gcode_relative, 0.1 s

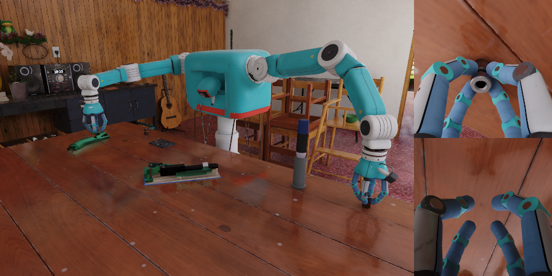R 603 -235 868, -1 2 -100, -91 42 2, 30, tips 0 -21 123, 21 0 123, 0 22 123, -21 0 123. L 178 790 789, 0 0 -100, 99 13 0, 17, tips 0 14 123, 17 0 123, 0 -16 123, -13 0 124. Base. Camera 998 1078 1216, -60 -75 -30, -78 63 -2

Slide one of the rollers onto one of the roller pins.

T1 G91 G1 X0.0 Y0.0 Z0.0 A0.0 B0.0 C0.0 S29.8
T2 G91 G1 X0.0 Y0.0 Z0.0 A0.0 B0.0 C0.0 S13.2
T2 M100 (index) 5.4 0.0 0.3
T2 M100 (middle) 0.0 -1.1 0.2
